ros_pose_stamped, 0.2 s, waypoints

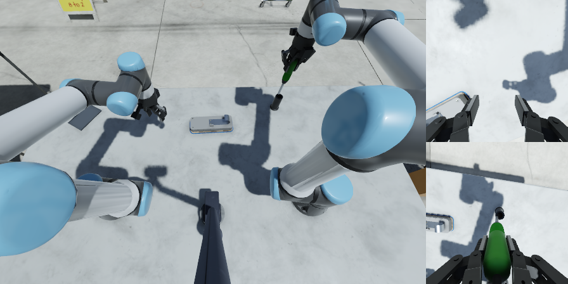R 551 -345 284, 2 1 -100, 15 -99 -1, 31. L 400 245 157, 0 0 -100, 46 89 0, 61. Camera -96 -1 845, 46 -1 -89, -2 -100 0
right_pose: {position: {x: 0.5507, y: -0.3451, z: 0.2841}, orientation: {x: -0.997, y: -0.075, z: -0.011, w: 0.006}}
right_gripper: {position: 0.0314}
left_pose: {position: {x: 0.4003, y: 0.2449, z: 0.1570}, orientation: {x: -0.234, y: -0.972, z: 0.002, w: 0.000}}
left_gripper: {position: 0.0608}

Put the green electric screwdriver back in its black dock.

right_pose: {position: {x: 0.5535, y: -0.3523, z: 0.2730}, orientation: {x: -0.998, y: -0.069, z: -0.011, w: 0.001}}
right_gripper: {position: 0.0214}
